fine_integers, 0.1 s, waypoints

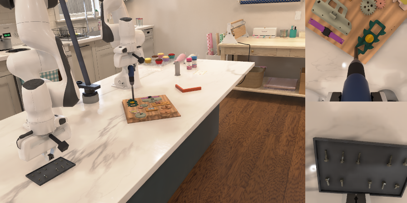R 375 -617 52, 0 0 -100, -4 -100 0, 2. L 270 76 201, 0 0 -100, -21 -98 0, 35. Camera 1167 -1151 567, -50 80 -35, 86 51 -6
37488,-61714,5179,31401,-638,43,157,26979,7558,20146,31236,-3350,69,3453

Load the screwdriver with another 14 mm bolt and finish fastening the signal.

37493,-61695,5161,31403,-561,41,0,26995,7534,21972,31218,-3370,52,2461
